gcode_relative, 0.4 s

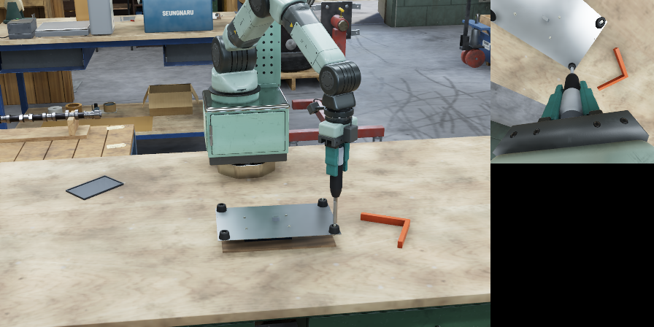R 552 168 215, 0 0 -100, -67 75 0, 31. Camera 2013 -197 838, -92 9 -38, 10 99 -2

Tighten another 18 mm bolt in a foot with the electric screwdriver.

G91 G1 X-0.3 Y0.0 Z-2.0 A0.0 B0.0 C0.0 S0.0
